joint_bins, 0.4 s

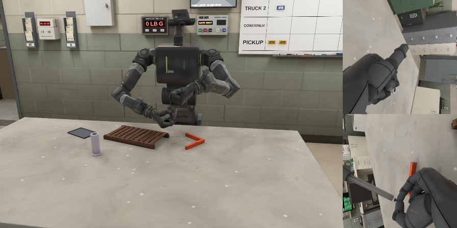R joints 52 21 -56 75 106 -33 70, 572 70 132, -11 98 17, 72 20 -67, 0, tips 18 39 106, 19 51 107, 7 45 63, -10 43 56, -22 42 51. L joints 67 22 -44 66 90 -37 87, 713 36 299, 17 -97 17, -82 -5 57, 0, tips 68 -94 80, 22 -38 69, 5 -32 59, -11 -30 58, -28 -40 71. Torso joints 250. Base. Camera 1990 284 618, -94 -16 -31, -16 99 -1

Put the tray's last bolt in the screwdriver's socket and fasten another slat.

130 128 128 127 128 127 130 0 128 128 128 128 128 128 128 128 128 128 128 128 128 128 128 128 128 128 128 128 128 128 0 128 128 128 128 128 128 128 128 128 128 128 128 128 128 128 128 128 128 128
